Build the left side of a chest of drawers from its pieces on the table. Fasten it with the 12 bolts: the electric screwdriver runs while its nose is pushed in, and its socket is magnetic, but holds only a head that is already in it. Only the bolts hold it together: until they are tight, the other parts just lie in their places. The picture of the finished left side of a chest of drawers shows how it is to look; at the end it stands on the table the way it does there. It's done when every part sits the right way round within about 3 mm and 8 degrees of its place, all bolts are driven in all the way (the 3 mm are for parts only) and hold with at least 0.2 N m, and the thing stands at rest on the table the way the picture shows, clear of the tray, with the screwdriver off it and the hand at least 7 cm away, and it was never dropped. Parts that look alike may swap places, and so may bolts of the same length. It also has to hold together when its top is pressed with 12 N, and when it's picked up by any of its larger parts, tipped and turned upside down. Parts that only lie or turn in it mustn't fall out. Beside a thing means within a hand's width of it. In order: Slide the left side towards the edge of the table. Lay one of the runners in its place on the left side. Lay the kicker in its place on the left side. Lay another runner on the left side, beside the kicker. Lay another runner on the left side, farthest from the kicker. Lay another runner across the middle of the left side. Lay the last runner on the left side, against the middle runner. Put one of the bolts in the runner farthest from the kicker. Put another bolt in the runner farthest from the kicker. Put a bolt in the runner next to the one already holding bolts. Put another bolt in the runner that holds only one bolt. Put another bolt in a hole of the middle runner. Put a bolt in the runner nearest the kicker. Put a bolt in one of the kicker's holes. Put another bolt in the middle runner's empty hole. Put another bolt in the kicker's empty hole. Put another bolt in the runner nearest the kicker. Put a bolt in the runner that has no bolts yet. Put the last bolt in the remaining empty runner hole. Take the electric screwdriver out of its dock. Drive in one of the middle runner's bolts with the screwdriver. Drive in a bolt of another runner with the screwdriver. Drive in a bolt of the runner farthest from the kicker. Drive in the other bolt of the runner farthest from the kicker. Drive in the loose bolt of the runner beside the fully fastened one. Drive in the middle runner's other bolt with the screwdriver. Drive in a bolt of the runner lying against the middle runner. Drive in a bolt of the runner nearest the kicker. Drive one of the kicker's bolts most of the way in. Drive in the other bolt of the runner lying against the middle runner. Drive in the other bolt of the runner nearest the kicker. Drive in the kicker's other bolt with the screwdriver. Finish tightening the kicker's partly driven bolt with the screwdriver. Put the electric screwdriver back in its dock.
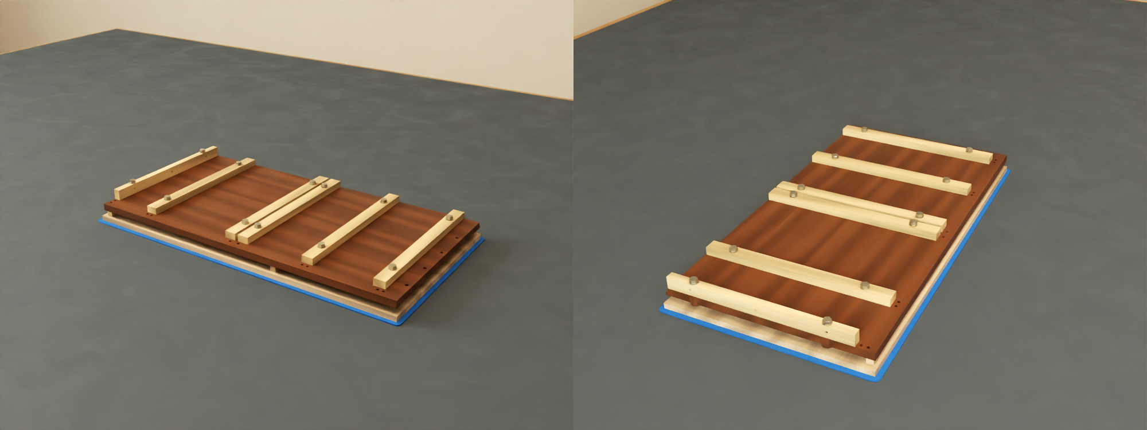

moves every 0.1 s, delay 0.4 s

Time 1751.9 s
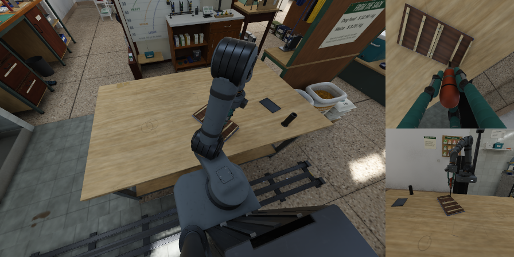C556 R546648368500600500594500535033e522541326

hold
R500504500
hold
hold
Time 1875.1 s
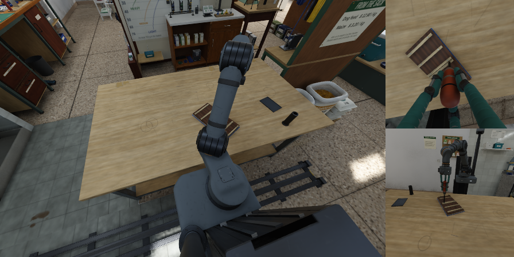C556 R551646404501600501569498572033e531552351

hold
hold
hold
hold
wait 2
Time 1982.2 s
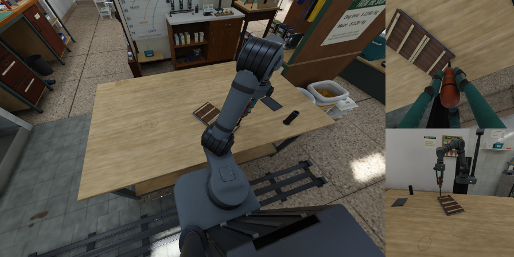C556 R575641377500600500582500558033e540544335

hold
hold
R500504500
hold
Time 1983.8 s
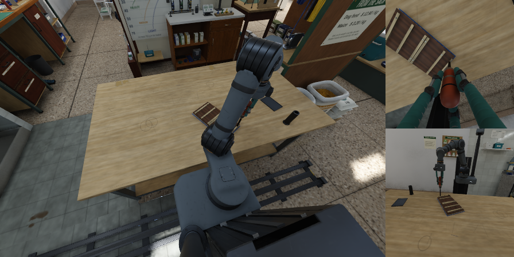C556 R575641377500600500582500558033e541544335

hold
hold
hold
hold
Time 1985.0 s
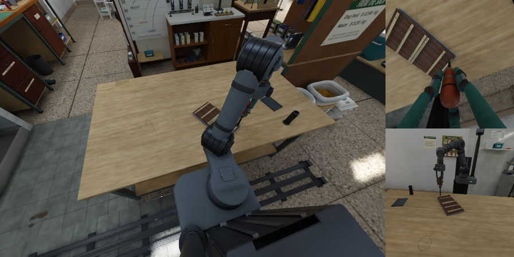C556 R575641377500600500582500558033e541544335

hold
hold
hold
R500503500
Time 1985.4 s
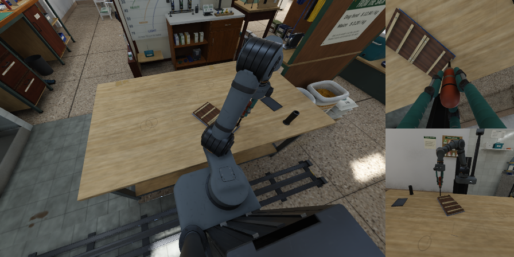C556 R575641377500600500582500558033e541544335

R500504500
hold
hold
hold
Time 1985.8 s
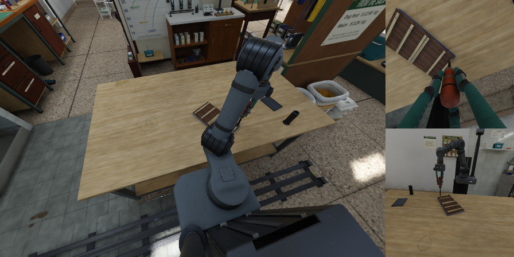C556 R575641377500600500582500558033e541544335

R500504499
hold
hold
R500504500
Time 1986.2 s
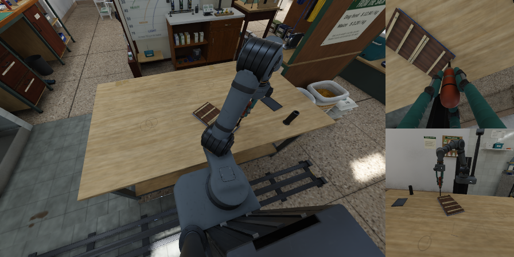C556 R575642377500600500582500558033e541544335

hold
hold
hold
R500504500
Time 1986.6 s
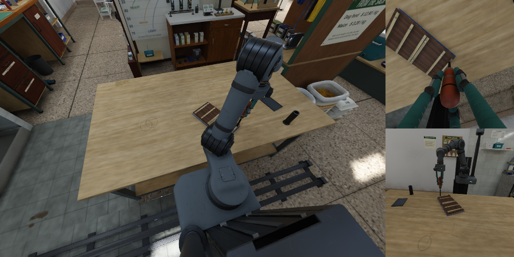C556 R575642377500600500582500558033e541544335

hold
hold
R500504500
hold
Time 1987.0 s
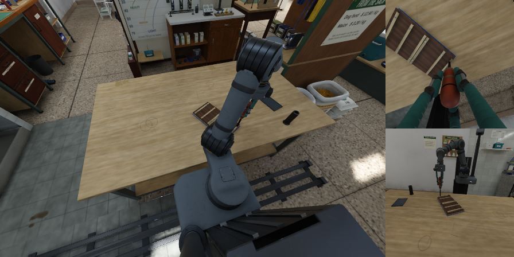C556 R575642377500600500582500558033e541545335

hold
R500504500
hold
hold
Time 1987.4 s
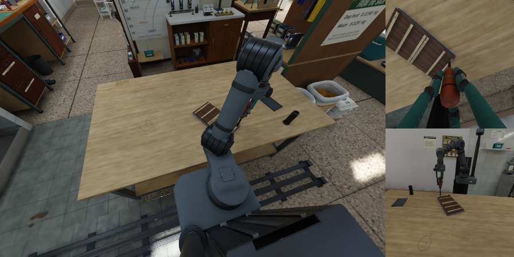C556 R575642377500600500582500558033e541545336

R500504500
hold
hold
R500504500
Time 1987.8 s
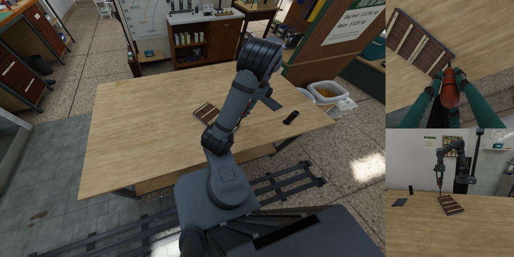C556 R575643377500600500582500558033e541545336

hold
hold
hold
hold
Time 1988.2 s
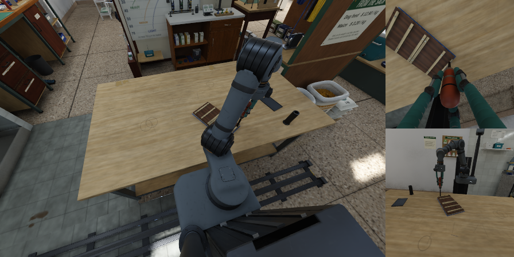C556 R575643377500600500581500558033e541545336

hold
hold
hold
hold
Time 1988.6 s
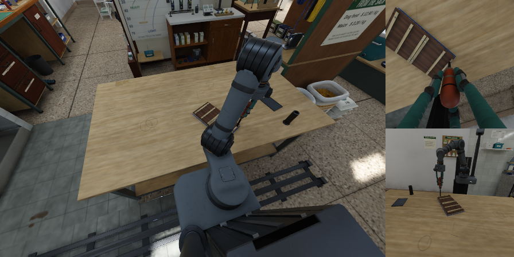C556 R575643377500600500582500558033e541545336

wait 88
R500503500
R500502500
R500500500
R500499499
R500499499
R500498500
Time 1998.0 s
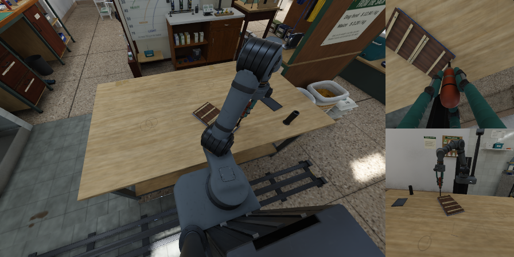C556 R575642377500600500582500558033e541545336

R500497500
R500495500
R499492499
R497489497
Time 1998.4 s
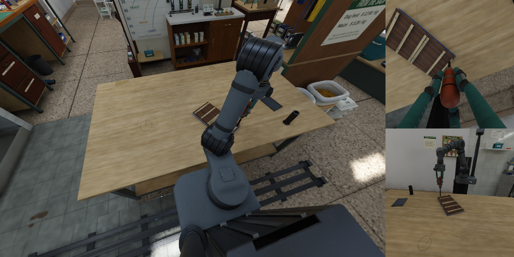C556 R575642377500600500582500558033e540544335

R491488493500499500500
R483490486500498500500
R475492478500497500500
R471493474500496500500
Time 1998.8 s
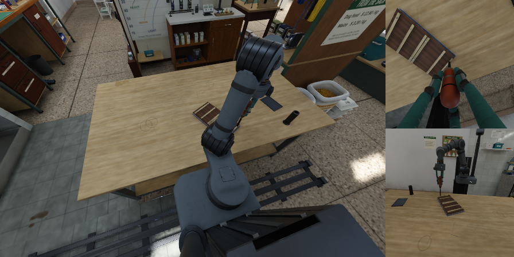C556 R574638376500600500581500558033e539544334

R470495473500496500500
R471497475499496500500
R475498478499496500500
R482499483
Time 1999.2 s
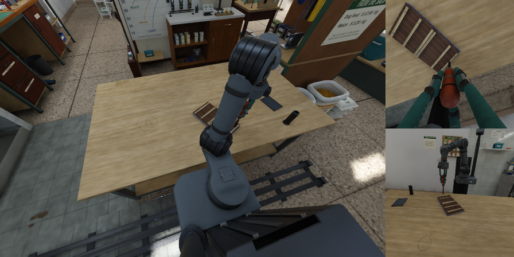C556 R565635369501600501579499561033e530540325

R489501489499499501500
R495501495
hold
hold
